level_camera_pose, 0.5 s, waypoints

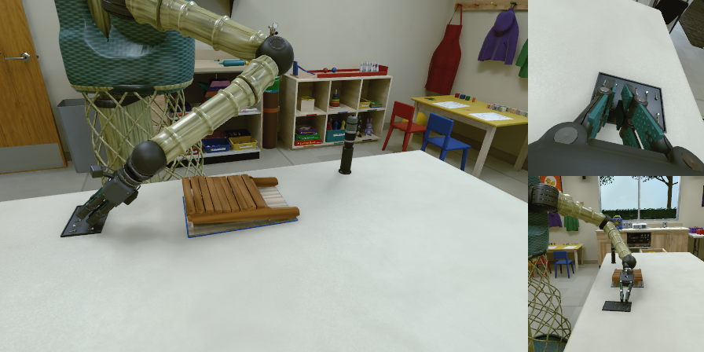R -453 476 715, -75 66 -11, -16 -2 99, 13. Base. Camera 517, 1 45 89, 100 -2 0
R387619429425566489484498599013 B500500500

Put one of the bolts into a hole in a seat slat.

R387621429422561488484498599013
